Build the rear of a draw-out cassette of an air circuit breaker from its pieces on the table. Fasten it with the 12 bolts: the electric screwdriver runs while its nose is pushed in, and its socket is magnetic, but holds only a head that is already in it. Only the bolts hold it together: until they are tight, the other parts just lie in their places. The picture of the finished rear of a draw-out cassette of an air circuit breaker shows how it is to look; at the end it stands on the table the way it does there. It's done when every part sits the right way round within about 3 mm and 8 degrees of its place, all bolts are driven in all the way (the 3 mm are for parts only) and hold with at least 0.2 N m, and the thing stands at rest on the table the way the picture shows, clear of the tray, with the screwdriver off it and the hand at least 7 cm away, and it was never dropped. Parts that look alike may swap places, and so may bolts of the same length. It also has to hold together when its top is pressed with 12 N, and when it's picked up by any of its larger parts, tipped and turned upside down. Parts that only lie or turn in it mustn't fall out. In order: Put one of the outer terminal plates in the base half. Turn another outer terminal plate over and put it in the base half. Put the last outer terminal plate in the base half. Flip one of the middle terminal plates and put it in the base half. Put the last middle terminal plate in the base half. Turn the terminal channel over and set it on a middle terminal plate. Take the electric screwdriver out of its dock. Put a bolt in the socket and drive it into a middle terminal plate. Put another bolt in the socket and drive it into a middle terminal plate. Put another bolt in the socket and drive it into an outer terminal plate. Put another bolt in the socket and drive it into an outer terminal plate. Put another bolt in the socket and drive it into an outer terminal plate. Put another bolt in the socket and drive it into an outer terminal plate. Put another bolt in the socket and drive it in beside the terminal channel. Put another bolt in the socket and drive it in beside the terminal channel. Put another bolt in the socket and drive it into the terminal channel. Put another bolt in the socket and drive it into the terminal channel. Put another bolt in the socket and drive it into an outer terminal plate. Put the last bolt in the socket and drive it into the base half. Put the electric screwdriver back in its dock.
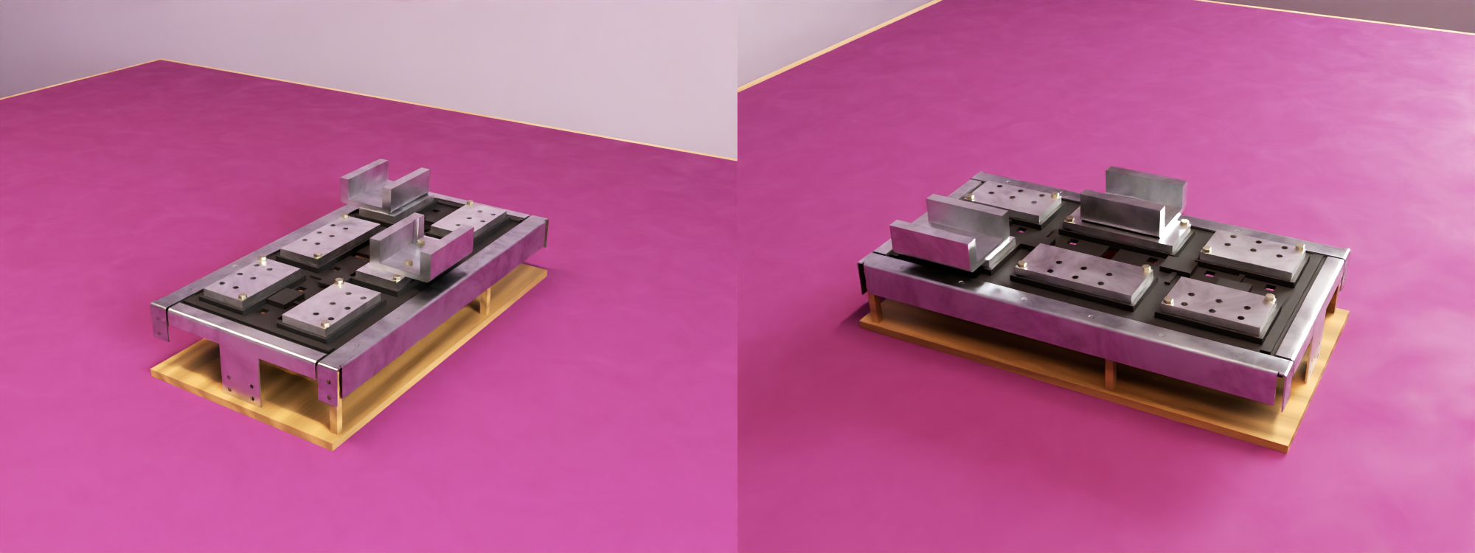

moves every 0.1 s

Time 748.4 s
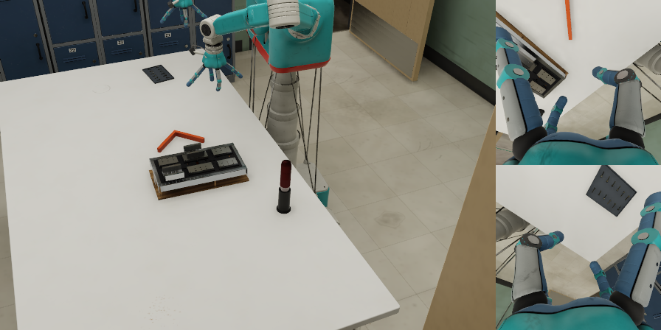C538 R431744823500600500472500596060t500464623i596500608m500537623r404500609e449679893 L471744688500600500467500594058t500536623i596500608m500464623r404500609e527662651

hold
hold
hold
hold
hold
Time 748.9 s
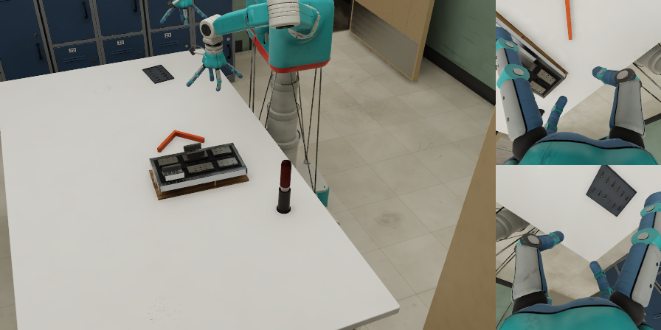C538 R431744823500600500472500596060t500464623i596500608m500537623r404500609e449679893 L471744688500600500467500594058t500536623i596500608m500464623r404500609e527662651

hold
hold
hold
hold
hold
